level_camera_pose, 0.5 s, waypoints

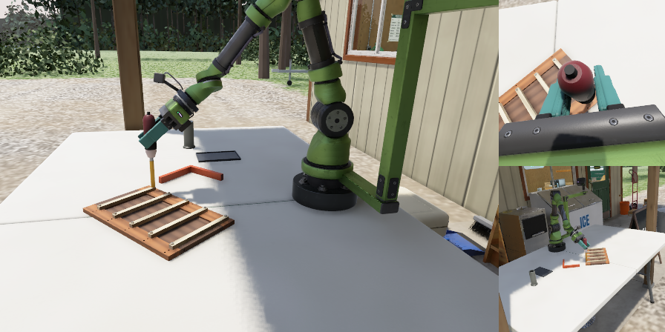R -258 232 857, -72 64 -25, -33 0 95, 35. Camera 382, 1 33 94, 100 -2 0
R436558464428564475467500595035

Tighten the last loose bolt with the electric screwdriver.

R436558464428565475468500595025
